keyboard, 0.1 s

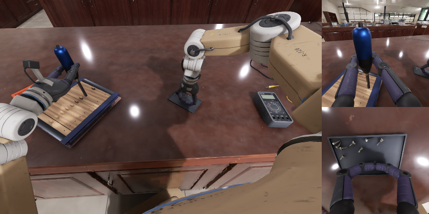R 124 538 471, 0 100 0, 74 0 -67, 0, tips 0 -9 129, 0 6 130. L -277 277 400, 18 9 98, 98 -4 -18, 23, tips 0 -6 151, 0 -45 156. Base. Head -28 50. Camera 542, 0 77 64, 100 0 0

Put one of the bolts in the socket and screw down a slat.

R> z12 thumb 0 -1 0 index 0 2 0 L> x15
